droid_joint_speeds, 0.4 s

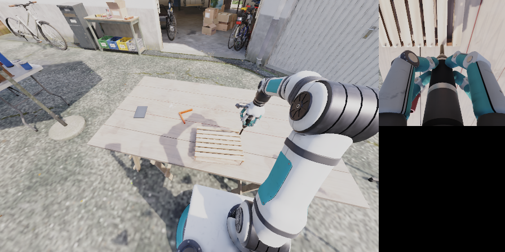R joints 5 23 98 3 59 41, 597 -34 981, -1 4 -100, 68 -73 -4, 29, tips 0 -22 145, 22 -7 145, 13 18 145, -13 18 144, -21 -7 145. Torso joints 637. Base. Head 13 51. Camera 16 203 1578, 61 14 -78, 22 -97 0

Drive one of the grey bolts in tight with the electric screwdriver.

[0.01, 0.01, -0.03, 0.00, 0.01, -0.01, 0.91, 0.000, -0.002, 0.002, 0.000, 0.000, 0.000, 0.000, 0.000, 0.000, 0.000, 0.000, 0.000, 0.000, 0.000, 0.000, 0.000, 0.000, 0.000, 0.000, 0.00, 0.00]
